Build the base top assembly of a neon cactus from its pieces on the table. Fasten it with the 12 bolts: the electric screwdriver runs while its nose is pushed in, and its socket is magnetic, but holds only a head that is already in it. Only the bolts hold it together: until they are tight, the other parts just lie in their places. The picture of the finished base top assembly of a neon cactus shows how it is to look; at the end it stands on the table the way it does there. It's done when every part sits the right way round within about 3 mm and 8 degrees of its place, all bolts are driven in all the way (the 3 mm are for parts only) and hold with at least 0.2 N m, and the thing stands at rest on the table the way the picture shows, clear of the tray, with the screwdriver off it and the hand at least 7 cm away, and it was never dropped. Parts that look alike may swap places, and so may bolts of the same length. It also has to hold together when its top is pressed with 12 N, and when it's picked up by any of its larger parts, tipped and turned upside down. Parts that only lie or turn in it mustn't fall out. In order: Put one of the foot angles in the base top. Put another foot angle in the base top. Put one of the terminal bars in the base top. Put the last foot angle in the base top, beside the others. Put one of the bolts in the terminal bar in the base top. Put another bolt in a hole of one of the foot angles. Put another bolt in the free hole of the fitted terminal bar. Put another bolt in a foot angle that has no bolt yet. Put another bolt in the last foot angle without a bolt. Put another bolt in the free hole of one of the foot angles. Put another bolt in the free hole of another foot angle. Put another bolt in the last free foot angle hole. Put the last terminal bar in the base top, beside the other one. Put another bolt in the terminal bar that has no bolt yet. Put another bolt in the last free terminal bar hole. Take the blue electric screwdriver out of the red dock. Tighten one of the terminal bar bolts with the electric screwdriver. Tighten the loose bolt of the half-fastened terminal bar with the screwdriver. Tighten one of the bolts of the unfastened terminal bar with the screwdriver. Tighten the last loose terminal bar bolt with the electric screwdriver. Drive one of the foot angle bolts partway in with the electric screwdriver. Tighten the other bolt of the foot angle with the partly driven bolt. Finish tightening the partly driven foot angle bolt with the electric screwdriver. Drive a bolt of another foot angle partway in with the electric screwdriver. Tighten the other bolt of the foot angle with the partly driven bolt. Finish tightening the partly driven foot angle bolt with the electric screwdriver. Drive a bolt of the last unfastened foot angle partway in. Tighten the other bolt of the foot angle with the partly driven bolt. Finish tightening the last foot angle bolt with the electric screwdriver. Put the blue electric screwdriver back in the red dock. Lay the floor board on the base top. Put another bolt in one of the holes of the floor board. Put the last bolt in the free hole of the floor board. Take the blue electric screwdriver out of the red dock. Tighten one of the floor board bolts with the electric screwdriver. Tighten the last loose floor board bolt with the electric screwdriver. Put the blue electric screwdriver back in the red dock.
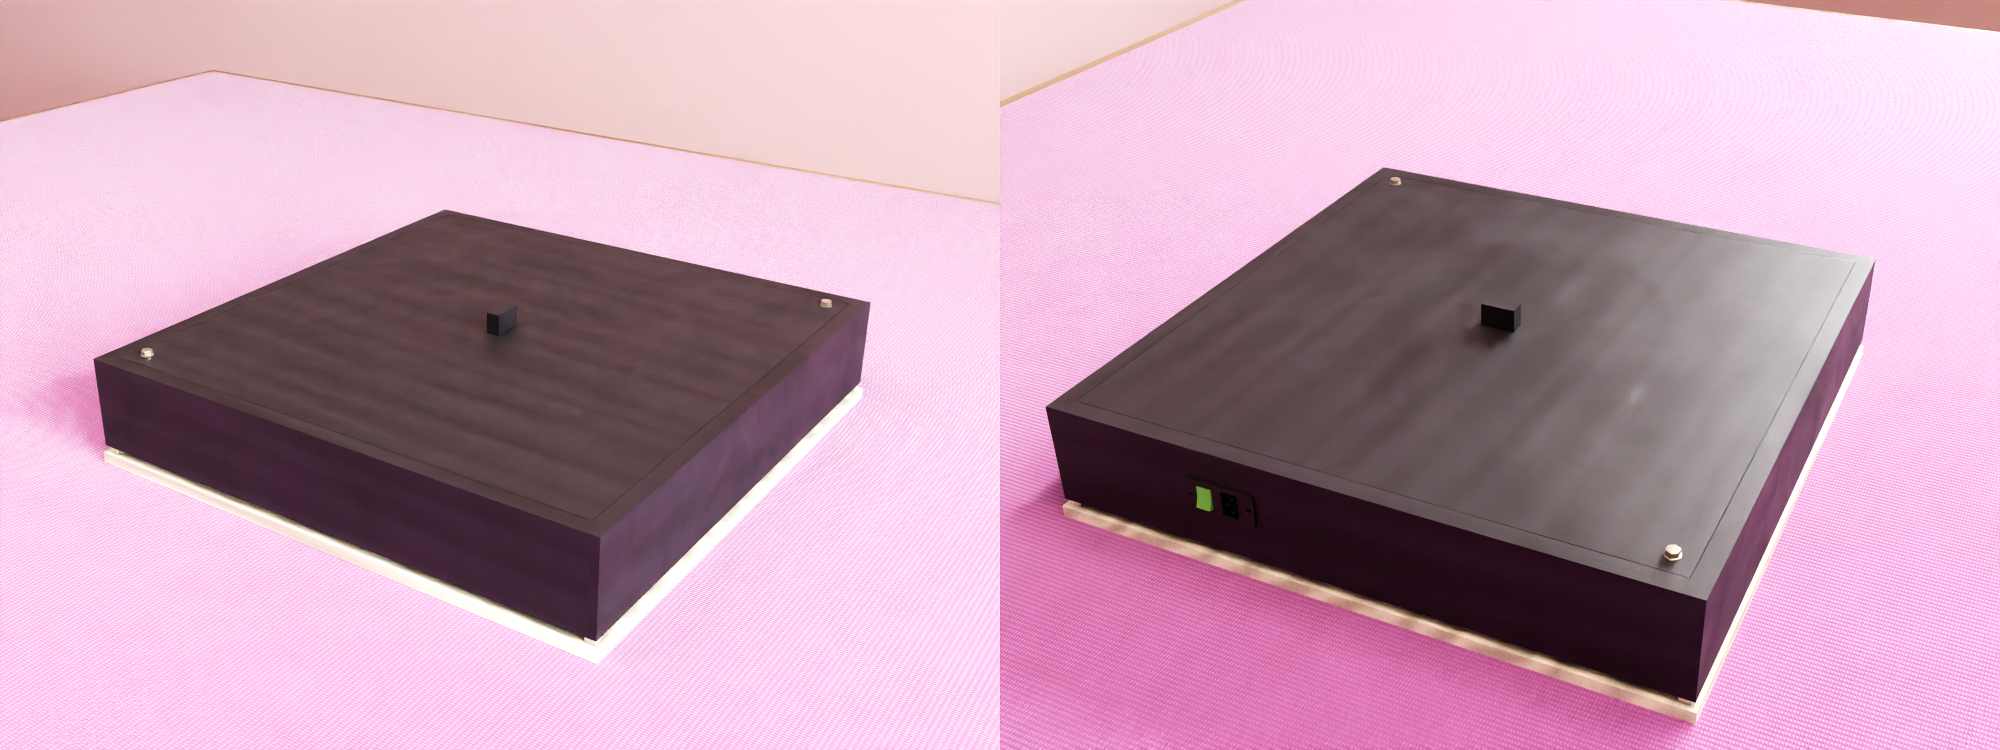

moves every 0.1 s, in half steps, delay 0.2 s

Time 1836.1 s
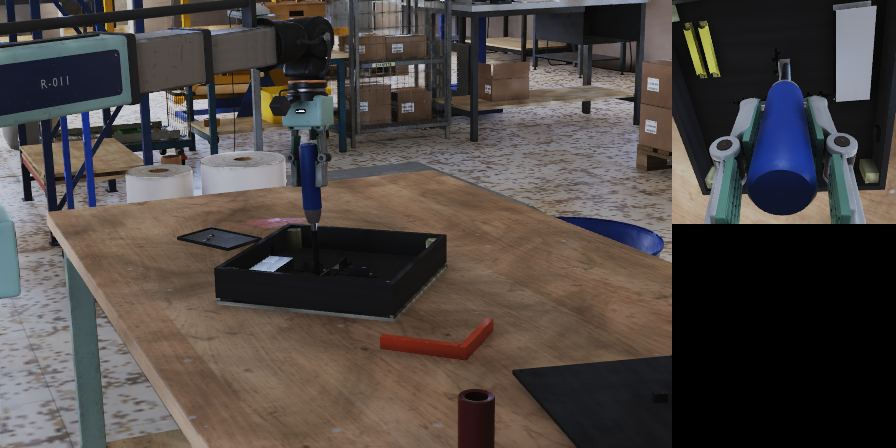C514 R488595704499599486409505542031e472539693

R506498497
hold
hold
hold
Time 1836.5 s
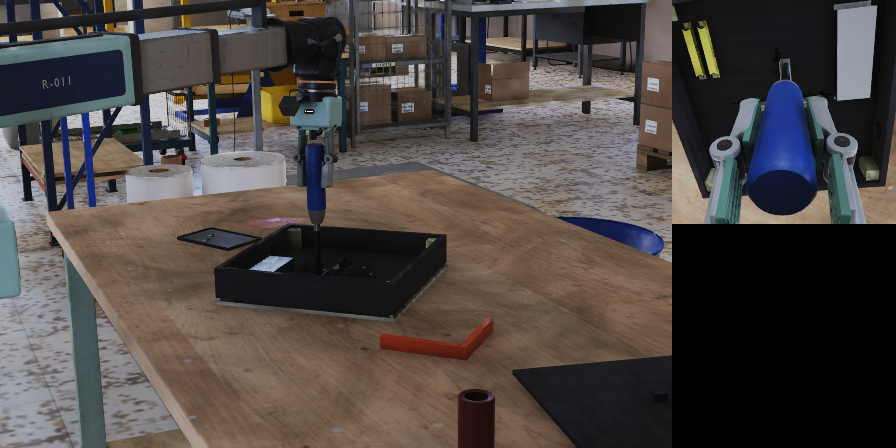C514 R490595703495599488409501542031e476539692

hold
hold
hold
hold
